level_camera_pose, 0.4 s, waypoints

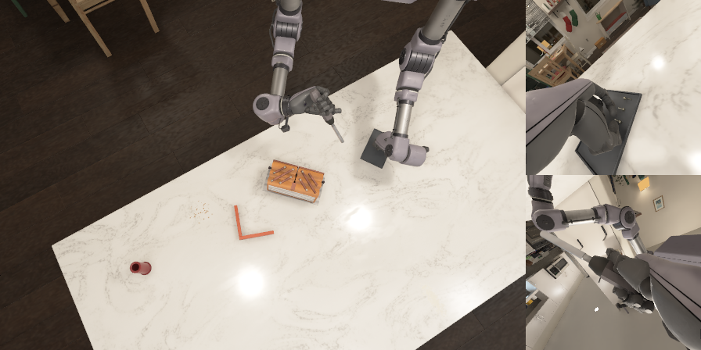R 206 940 469, 60 -46 -66, 73 -2 68, 0, tips 65 96 78, 20 32 76, 5 29 63, -10 28 59, -27 39 71. L 484 1347 521, 0 100 0, 37 0 -93, 1, tips 15 -35 108, 22 -58 110, 5 -44 75, -11 -40 66, -27 -38 59. Base. Camera 1358, 0 96 29, 100 0 0
R551735367560454434573498568000t500500500i500500500m500500500r500500500l500500500 L621837380500600500537500407001t500500500i500500500m500500500r500500500l500500500 B500500500

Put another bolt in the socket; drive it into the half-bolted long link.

Rt500499502i500500494m500502496r500501496l500500498 L621840380500600500537500407001m500500499
